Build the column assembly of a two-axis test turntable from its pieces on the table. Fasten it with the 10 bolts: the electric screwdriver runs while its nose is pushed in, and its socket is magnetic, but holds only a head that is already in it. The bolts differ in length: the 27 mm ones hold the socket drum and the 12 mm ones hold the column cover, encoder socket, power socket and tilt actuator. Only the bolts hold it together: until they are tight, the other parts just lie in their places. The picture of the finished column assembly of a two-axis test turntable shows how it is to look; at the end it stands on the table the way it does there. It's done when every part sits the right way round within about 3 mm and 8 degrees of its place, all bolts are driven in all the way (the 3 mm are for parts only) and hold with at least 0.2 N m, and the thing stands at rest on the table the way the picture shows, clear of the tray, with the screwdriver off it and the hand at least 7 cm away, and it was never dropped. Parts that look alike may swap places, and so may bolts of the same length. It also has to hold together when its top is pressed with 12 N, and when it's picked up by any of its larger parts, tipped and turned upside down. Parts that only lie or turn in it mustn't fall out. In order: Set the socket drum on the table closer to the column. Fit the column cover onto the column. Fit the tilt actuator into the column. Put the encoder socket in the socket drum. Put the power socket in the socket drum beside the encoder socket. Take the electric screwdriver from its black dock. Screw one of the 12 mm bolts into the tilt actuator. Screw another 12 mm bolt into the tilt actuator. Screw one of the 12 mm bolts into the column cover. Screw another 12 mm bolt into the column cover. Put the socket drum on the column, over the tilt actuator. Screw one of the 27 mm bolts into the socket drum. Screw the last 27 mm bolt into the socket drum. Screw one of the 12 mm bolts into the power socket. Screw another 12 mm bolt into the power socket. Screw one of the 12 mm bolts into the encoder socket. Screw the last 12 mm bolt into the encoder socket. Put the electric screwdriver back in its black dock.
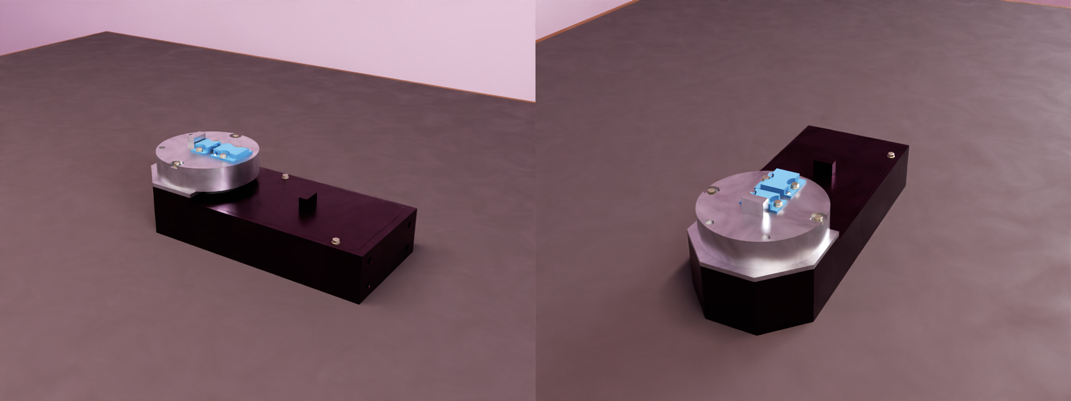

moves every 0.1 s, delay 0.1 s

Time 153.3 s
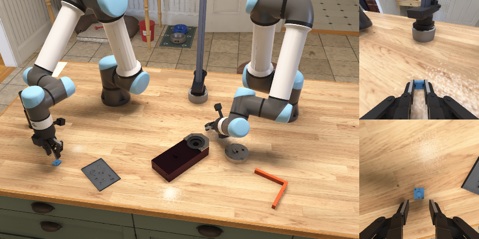C539 R371741490500600500589500454041 L536751547474558577595500532019

L500477497498501501500
L503472493496504504500
L505472487491510507500
L508477482486515510500
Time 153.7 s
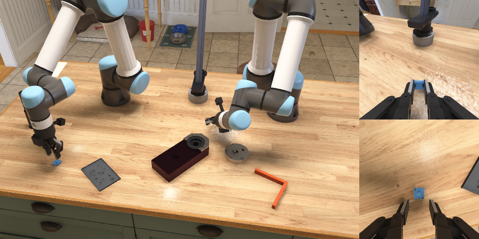C539 R371741490500600500589500454041 L536741545474560575595504530019

L512482476482520513500
L515487472479524514500
L516491469477526514500
L517495469477526512500
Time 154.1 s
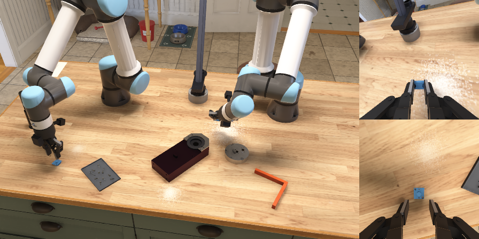C539 R371741490500600500589500454041 L541733535481575564596527498019

L517498467477528510500
L516500466477528508500
L516504466477528506500
L515507468478528504500
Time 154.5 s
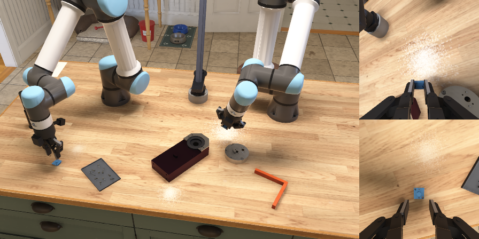C539 R371741490500600500589500454041 L548732521489590542580533450019

L516510468478528502500
L517513469478527500500
L515516471480524498500
L511517477485518498500
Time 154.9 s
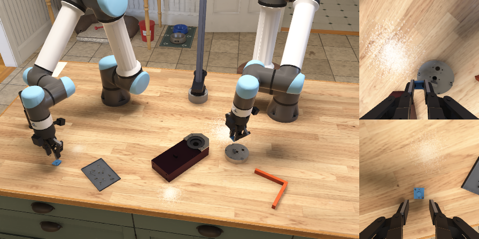C539 R371741490500600500589500454041 L556736507497599514550514415019

L505516489492510499500
L502513497496504499500
hold
L500502500
